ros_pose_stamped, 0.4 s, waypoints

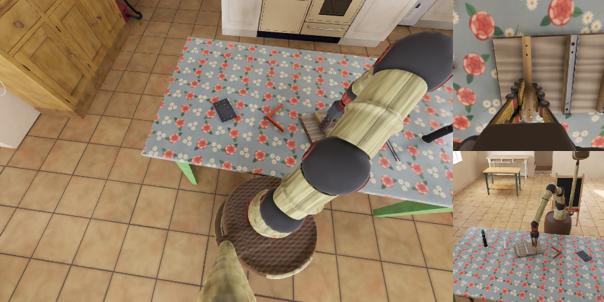R 339 -489 812, 0 -1 -100, -10 -100 1, 16. Base. Camera 31 167 1623, 38 -13 -91, -31 -95 0
pose: {position: {x: 0.3392, y: -0.4894, z: 0.8116}, orientation: {x: 0.999, y: -0.048, z: 0.001, w: 0.004}}
gripper: {position: 0.0161}
base: {forward: 0.0000, left: 0.0000, turn_left: 0.000}

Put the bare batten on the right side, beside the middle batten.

pose: {position: {x: 0.3394, y: -0.4890, z: 0.8098}, orientation: {x: 0.999, y: -0.048, z: 0.001, w: 0.004}}
gripper: {position: 0.0068}
base: {forward: 0.0001, left: 0.0002, turn_left: 0.000}
